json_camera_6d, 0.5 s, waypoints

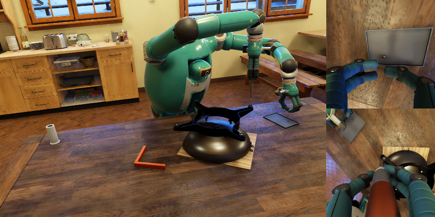R 394 -146 1027, 12 90 43, -35 44 -83, 18, tips 0 -19 146, 12 16 146, -12 18 146. L 644 14 1193, 18 94 30, -29 -24 93, 10, tips 0 14 129, 12 -12 131, -12 -13 131. Base. Camera 614, -8 -91 -41
{"right": {"position": [0.394, -0.146, 1.027], "rotation": [0.931, 0.053, -0.361, -0.347, 0.441, -0.828], "gripper": 0.018, "thumb": [0.000, -0.019, 0.146], "index": [0.012, 0.016, 0.146], "middle": [-0.012, 0.018, 0.146]}, "left": {"position": [0.644, 0.014, 1.193], "rotation": [-0.941, 0.253, -0.225, -0.287, -0.242, 0.927], "gripper": 0.010, "thumb": [0.000, 0.014, 0.129], "index": [0.012, -0.012, 0.131], "middle": [-0.012, -0.013, 0.131]}, "base": [0.000, 0.000, 0.000]}

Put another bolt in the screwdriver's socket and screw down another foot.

{"right": {"position": [0.389, -0.134, 1.027], "rotation": [0.903, 0.102, -0.418, -0.422, 0.402, -0.812], "gripper": 0.003, "thumb": [0.000, -0.001, 0.138], "index": [0.012, 0.004, 0.141], "middle": [-0.012, 0.001, 0.139]}, "left": {"position": [0.659, 0.038, 1.203], "rotation": [-0.940, 0.255, -0.228, -0.289, -0.236, 0.928], "gripper": 0.010, "thumb": [0.000, 0.014, 0.129], "index": [0.012, -0.013, 0.131], "middle": [-0.012, -0.013, 0.131]}, "base": [0.000, 0.000, 0.000]}
